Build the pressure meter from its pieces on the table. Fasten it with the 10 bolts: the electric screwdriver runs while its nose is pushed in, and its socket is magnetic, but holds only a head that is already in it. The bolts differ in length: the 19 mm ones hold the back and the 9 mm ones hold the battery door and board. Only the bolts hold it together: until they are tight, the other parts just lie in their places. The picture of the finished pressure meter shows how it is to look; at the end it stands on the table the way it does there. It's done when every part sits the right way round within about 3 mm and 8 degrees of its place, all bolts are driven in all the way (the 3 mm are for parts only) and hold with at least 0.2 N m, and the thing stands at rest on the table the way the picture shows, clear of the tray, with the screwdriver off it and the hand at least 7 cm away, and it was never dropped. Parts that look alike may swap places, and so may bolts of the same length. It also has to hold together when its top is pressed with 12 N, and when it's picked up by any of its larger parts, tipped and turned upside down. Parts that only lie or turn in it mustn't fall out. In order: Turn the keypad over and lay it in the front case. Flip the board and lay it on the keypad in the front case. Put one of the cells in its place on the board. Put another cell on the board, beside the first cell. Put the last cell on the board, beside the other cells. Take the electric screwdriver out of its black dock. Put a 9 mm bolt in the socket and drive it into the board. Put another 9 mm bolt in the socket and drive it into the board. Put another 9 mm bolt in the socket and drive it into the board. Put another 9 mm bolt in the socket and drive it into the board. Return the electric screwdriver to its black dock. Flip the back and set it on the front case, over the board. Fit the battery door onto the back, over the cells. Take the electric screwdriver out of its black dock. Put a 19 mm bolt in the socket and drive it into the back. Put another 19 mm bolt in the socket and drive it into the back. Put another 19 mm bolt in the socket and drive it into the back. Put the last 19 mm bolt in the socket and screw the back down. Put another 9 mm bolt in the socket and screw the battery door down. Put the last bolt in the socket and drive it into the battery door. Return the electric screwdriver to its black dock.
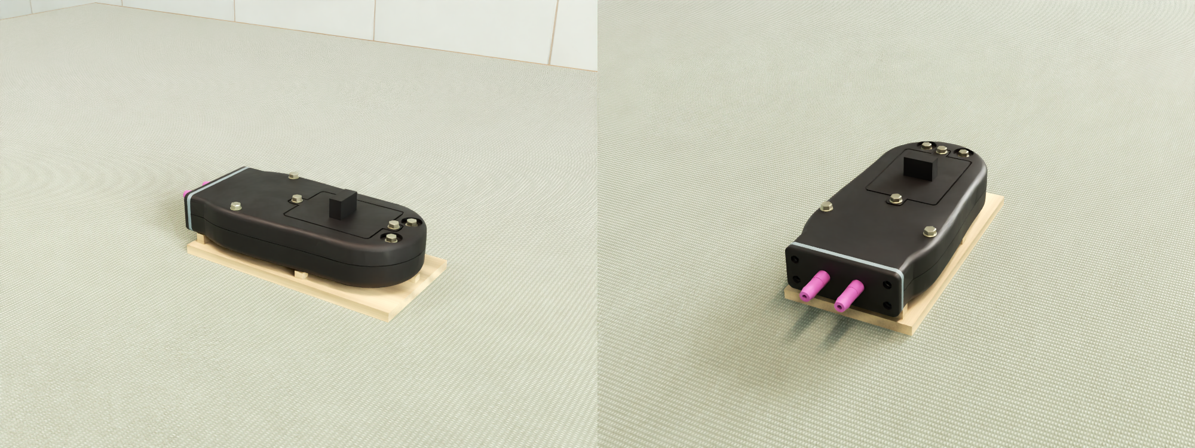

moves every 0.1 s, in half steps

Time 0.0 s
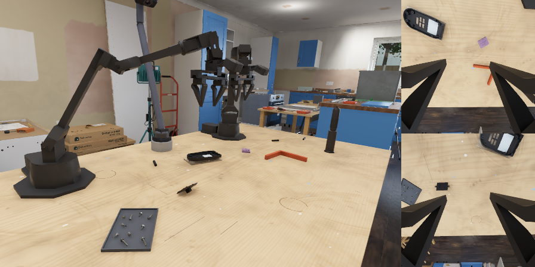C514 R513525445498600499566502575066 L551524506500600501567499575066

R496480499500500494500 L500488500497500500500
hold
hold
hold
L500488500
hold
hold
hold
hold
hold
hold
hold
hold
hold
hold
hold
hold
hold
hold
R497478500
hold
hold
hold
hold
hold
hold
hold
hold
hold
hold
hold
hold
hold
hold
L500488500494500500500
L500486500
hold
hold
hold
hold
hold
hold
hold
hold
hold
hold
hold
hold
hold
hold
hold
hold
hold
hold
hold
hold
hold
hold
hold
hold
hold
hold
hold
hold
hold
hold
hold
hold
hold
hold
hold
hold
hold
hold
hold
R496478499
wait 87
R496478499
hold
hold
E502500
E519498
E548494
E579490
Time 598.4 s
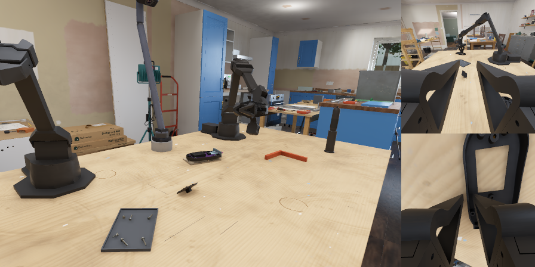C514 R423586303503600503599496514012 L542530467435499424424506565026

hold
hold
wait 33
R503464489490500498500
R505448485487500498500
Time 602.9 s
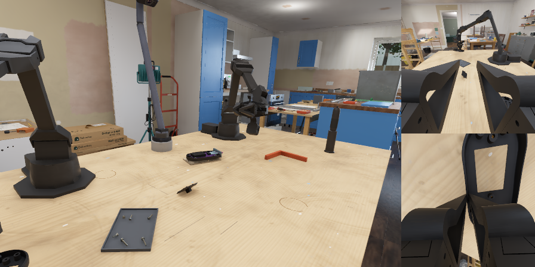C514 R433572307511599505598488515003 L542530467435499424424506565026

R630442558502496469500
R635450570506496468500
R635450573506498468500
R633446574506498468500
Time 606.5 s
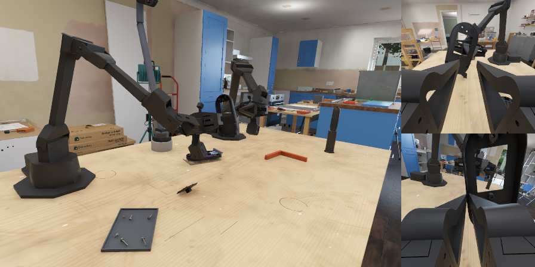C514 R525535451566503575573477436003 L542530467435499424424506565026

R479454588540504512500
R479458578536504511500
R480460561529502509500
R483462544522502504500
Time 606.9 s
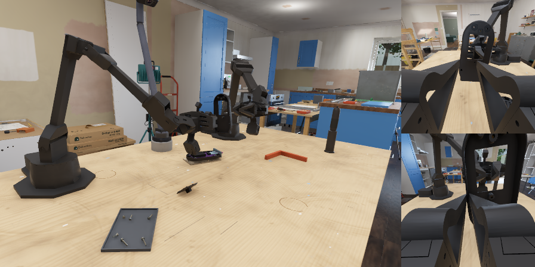C514 R522535462567496574574497432003 L542530467435499424424506565026

R486462526514502501500
hold
R494466505
R499470501503500495500
R500472500
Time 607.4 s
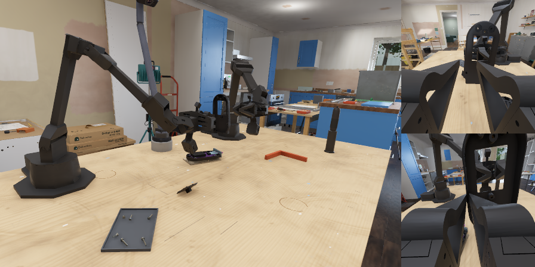C514 R522535465568495573573502432003 L542530467435499424424506565026

hold
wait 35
L497482494
L494484487496498498500
L487484479
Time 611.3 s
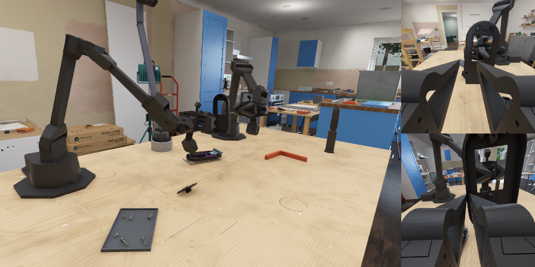C514 R522535465568495573573502432003 L541529467435500424424506565026

L479484473496496498500
L474484467
L468484464497498497500
L467484463
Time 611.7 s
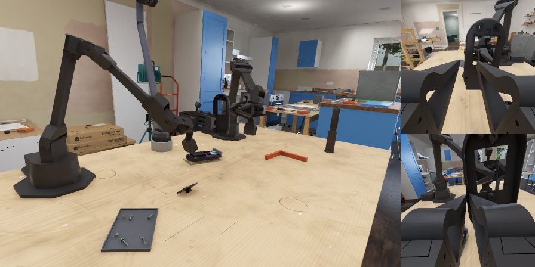C514 R522535465568495573573502432003 L538530462436501423423507564026

L469484466497498500500
L475482469
L480484475
L486482481
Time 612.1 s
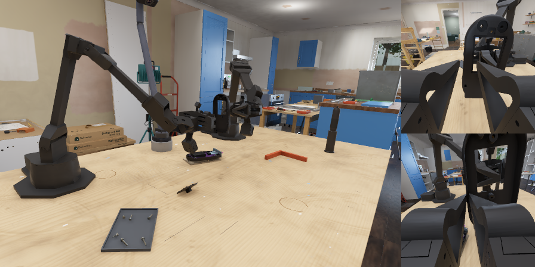C514 R522535465568495573573502432003 L534530459437501423423506563026

L491484487
hold
hold
L499478496
L499472501494500500474
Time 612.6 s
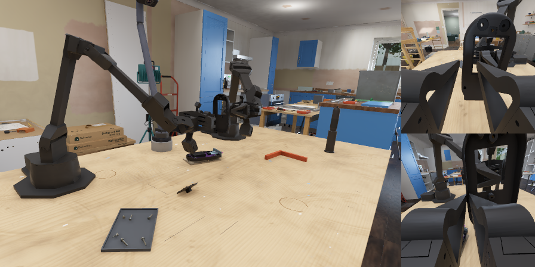C514 R522535465568495573573502432003 L533530458437501423423506563026

hold
hold
hold
hold
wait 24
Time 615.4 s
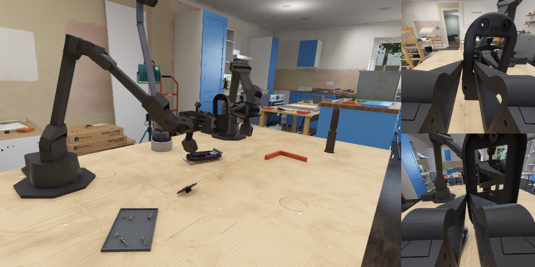C514 R522535465568495573573502432003 L533530458437501423423506563016

hold
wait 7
R500476500500500494515
R500476500500500494511
hold
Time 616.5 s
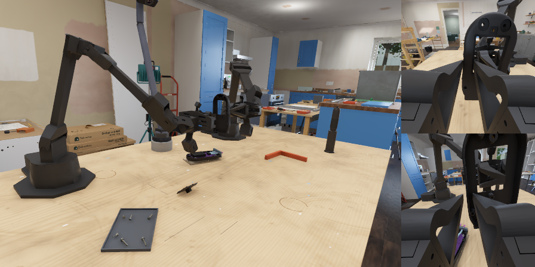C514 R522535465568495573573501432014 L533530458437501423423506563016

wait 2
R491472490
R477470477500500492500
R463468461
R448464450
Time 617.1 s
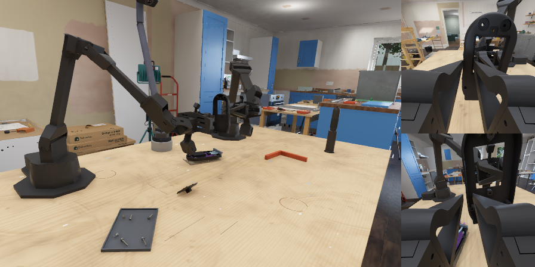C514 R520536463568495573573502432014 L533530458437501423423506563016

R445464447499500490500 L501470507
R446468452499500490540 L508464517
R457468466495496488540 L511464525492500500500
R470464487489490485540 L515460529
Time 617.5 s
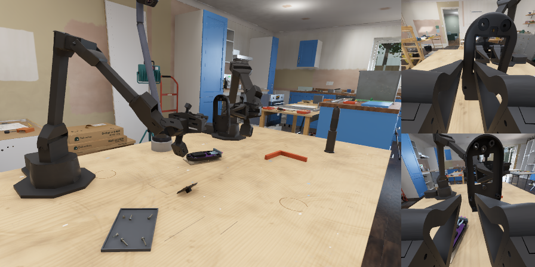C514 R513535455568495574574500432025 L534531459437502423423506563016

R477474507480480483540 L506452527490504498500
R476494524468468483532 L487448522490510498500
R473508530453456480500 L461458519497518497500
R466522528439446477500 L436478522504528496500
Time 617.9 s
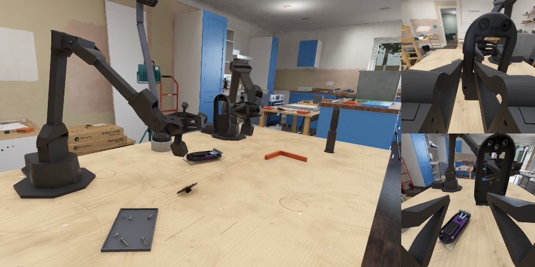C514 R510536457559501581581490442056 L534530461435503424424506565016

R464538514431442476500 L411490529512538492500
R463550495425440476500 L393502539518548487500
R468556473421444477500 L388512549524552482500
R473560455420446480500 L391520558528552478500
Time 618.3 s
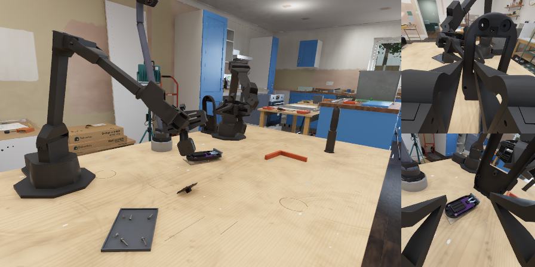C514 R503545459530533590591463482066 L519533467420515442442500581016

R481560437420450483500 L400526562530548473500
R490558423423454486500 L411528563530544471500
R498556408426458489500 L423530564530542465500
R506552396427464490500 L434534561530538462500
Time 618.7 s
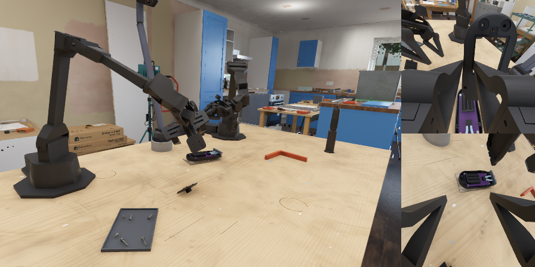C514 R499555449512566574588458523066 L505539477412536468462490592015

R509546384428466492500 L447540561531534456500
R514538375427468493500 L457548560531530451500
R519528365428470495500 L471554555532524439500
R524520358428472495500 L485560549532520431500
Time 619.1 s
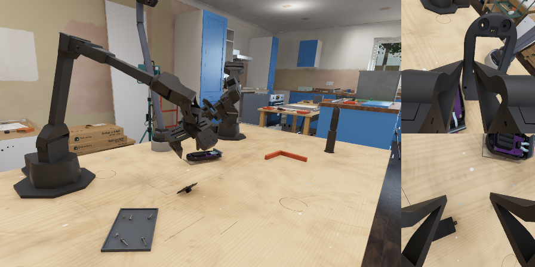C514 R500563431503589545580471553066 L498549487422561491473479594015

R526514361431476495500 L499560538528514424500
R528510373438480497500 L514558528522506416500
R526510397451484496500 L525546513512498414500
R524514422463488495500 L533534498502492415500
